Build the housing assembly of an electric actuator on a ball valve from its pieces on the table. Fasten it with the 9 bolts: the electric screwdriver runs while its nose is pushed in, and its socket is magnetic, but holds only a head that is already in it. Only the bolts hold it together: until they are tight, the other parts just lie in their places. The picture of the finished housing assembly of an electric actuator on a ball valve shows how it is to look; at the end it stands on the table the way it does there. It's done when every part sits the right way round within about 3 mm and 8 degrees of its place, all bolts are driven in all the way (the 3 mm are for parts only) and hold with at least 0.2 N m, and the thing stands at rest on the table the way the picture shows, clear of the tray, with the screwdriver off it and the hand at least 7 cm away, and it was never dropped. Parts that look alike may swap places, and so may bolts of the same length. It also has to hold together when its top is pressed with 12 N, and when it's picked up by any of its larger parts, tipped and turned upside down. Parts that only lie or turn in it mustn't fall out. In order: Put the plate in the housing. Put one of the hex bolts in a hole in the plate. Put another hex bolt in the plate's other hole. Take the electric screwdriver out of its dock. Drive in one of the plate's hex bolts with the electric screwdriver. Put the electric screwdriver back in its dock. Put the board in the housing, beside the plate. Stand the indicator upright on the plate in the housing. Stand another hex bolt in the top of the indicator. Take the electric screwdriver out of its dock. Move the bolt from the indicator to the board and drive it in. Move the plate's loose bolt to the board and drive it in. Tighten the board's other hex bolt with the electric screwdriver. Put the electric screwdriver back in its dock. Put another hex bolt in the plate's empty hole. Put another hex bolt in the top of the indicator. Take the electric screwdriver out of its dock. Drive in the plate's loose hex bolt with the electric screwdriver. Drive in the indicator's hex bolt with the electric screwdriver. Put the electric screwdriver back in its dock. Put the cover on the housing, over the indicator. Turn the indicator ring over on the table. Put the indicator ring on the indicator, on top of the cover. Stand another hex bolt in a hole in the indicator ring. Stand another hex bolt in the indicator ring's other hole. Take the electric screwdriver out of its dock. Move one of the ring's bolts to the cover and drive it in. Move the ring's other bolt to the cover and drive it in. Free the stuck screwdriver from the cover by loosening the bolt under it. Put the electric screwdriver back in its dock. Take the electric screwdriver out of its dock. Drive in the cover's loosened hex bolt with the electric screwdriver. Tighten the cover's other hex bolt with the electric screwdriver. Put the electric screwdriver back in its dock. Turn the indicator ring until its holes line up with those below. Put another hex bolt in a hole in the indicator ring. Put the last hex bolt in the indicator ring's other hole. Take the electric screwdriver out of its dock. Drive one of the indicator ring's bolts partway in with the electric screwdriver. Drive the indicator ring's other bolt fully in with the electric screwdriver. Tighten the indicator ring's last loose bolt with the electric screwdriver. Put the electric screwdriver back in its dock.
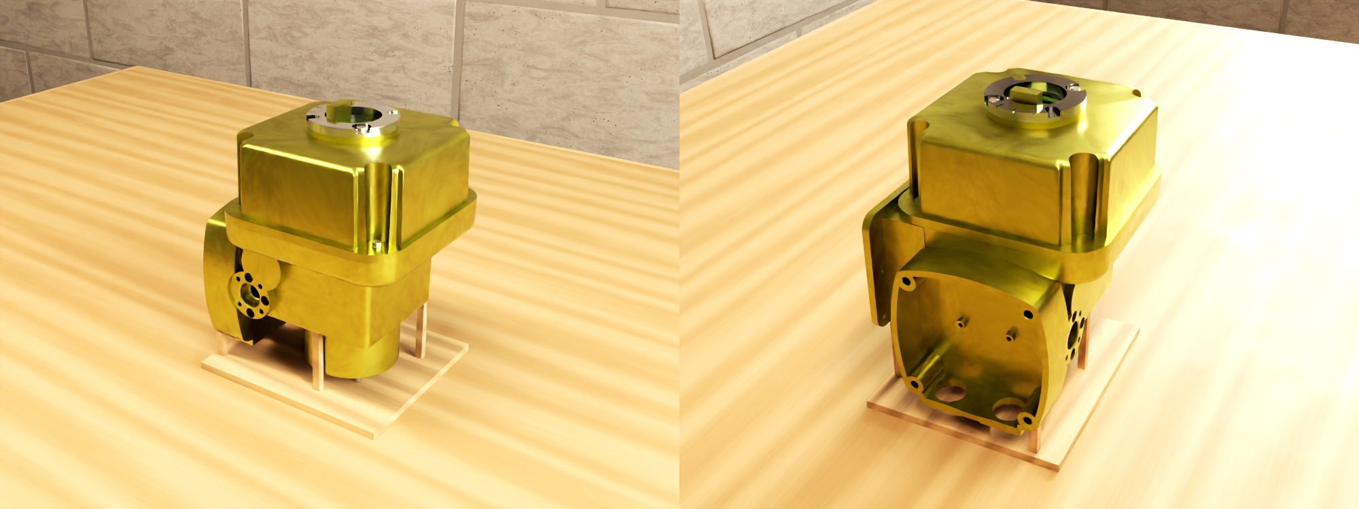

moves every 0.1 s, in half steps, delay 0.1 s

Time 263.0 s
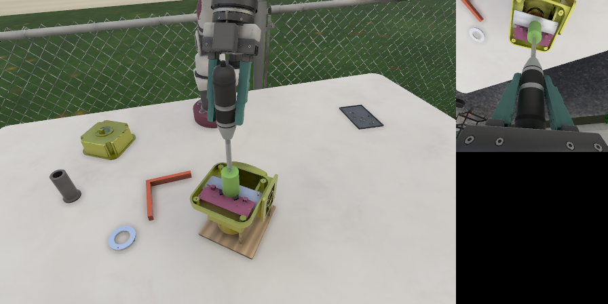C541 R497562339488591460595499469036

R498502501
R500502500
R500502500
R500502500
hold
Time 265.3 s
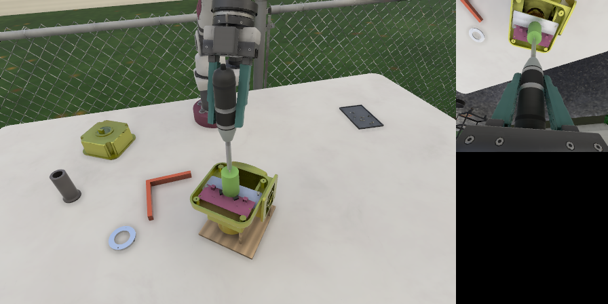C541 R497562339488591460595499469036

R500480500
R500476500
R500474500
R500478500
R498484501
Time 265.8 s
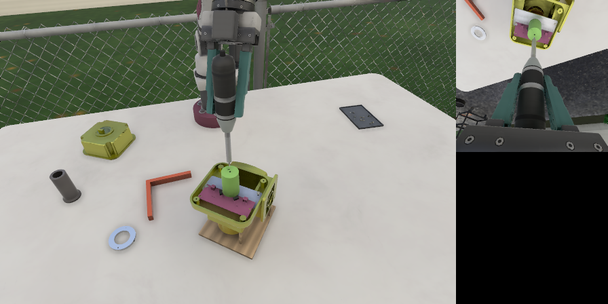C541 R497556339488591460595499469036

hold
R500496500
hold
hold
hold
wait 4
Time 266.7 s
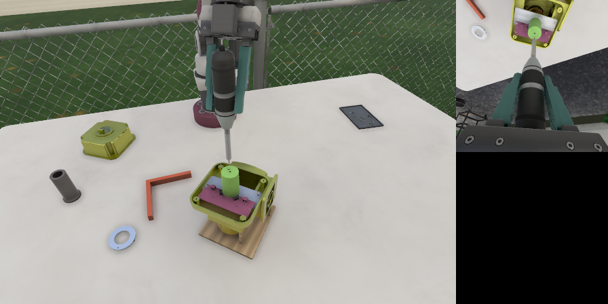C541 R496556339488591460595499469036

hold
hold
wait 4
R497498499
R493498499500496500500
R486498499502490499500
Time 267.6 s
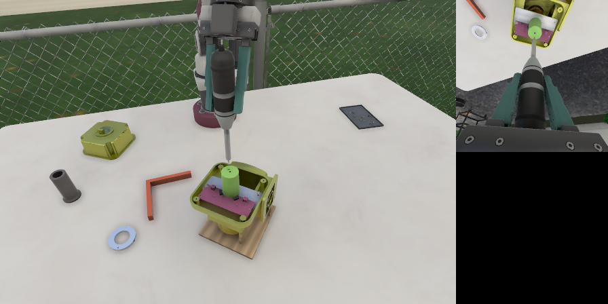C541 R496556339488591460595499470036

R475500495502482499500
R462508493500476500500
R451520493500470500500
R446534493500470500500
R453544493498476501500
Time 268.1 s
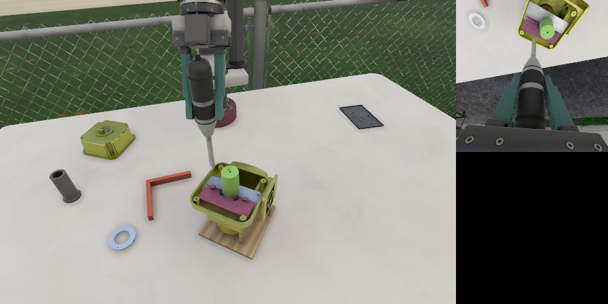C541 R486560337499591459600498492036

R466544496496484502500
R478538498498492501500
R490528499
R496516500
R499508503
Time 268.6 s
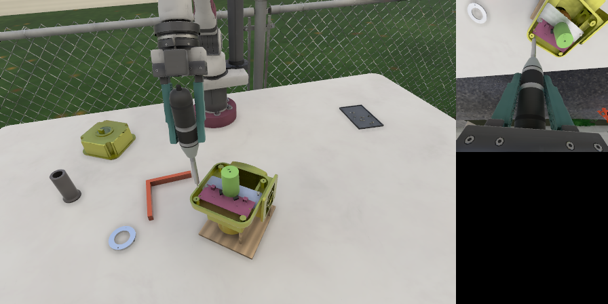C541 R480569336501590457600498499036

hold
hold
hold
hold
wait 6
R502500499
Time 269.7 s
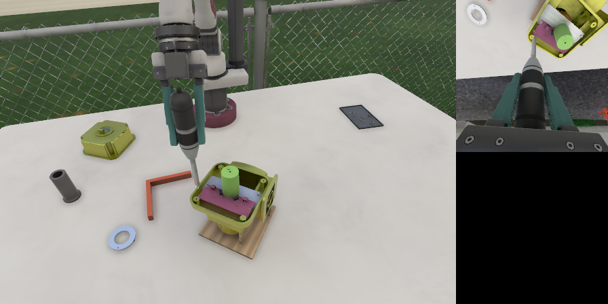C541 R480570336501590457600498499036

R502504499
R503508501
R502512504
R502516504
R500518500
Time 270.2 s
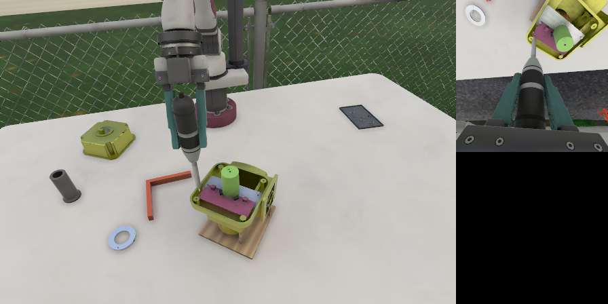C541 R481573337501590457600498499036

R498516501
R498510501
R499506503
hold
R500502500
